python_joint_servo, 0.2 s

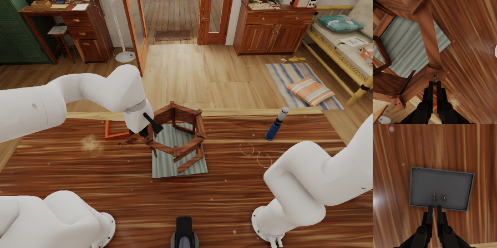R joints -70 13 -3 128 7 49 -162, 197 -726 66, 2 20 -98, 99 -11 0, 8. L joints 40 -23 -9 139 -4 64 -94, 365 153 229, 0 0 -100, -79 62 0, 6. Camera -83 -3 804, 64 -2 -77, -4 -100 0
right.servo_j([-1.215, 0.229, -0.060, 2.239, 0.124, 0.861, -2.828])
right.gripper.move(0.008)
left.servo_j([0.706, -0.401, -0.160, 2.426, -0.071, 1.114, -1.644])
left.gripper.move(0.006)

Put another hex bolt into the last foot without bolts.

right.servo_j([-1.213, 0.228, -0.059, 2.247, 0.125, 0.853, -2.828])
right.gripper.move(0.009)
left.gripper.move(0.000)
